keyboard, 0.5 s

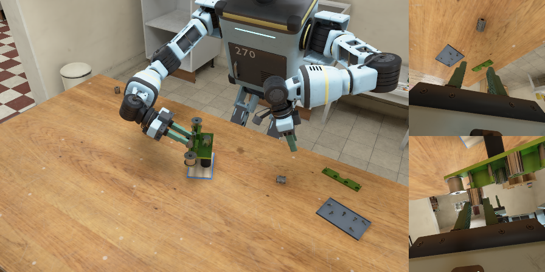R -45 685 872, 88 41 -24, 27 -3 96, 26. L 313 677 845, 42 91 -8, 19 0 98, 44. Base. Camera 861, 2 61 79, 100 -3 0

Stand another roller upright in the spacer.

R> d2 f9 s2 l1 x26
